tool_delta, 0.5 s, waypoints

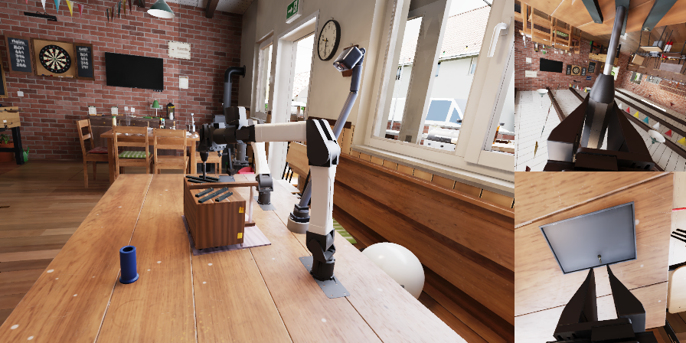R -127 440 1676, -1 100 3, -19 -3 98, 22. L -194 185 1024, -78 19 60, -61 1 -79, 34. Camera 483, 2 24 97, 100 -7 0

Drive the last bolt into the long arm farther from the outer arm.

R500503513500500500499 L500500500500500500489
